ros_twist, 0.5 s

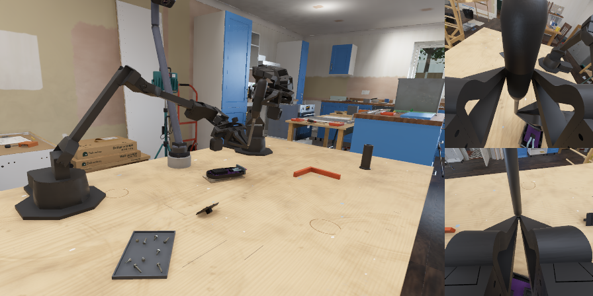R 328 22 142, 88 -7 -47, -8 -100 0, 2. L 367 25 297, 2 -95 -32, -98 -8 18, 32. Camera 836 -689 337, -64 74 -23, 75 66 4

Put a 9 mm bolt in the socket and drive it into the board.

right_twist: {linear: {x: 0.002, y: 0.001, z: -0.007}, angular: {x: 0.00, y: 0.00, z: 0.02}}
right_gripper: {position: 0.000}
left_twist: {linear: {x: -0.001, y: 0.000, z: -0.007}, angular: {x: 0.00, y: -0.01, z: -0.03}}
left_gripper: {position: 0.027}
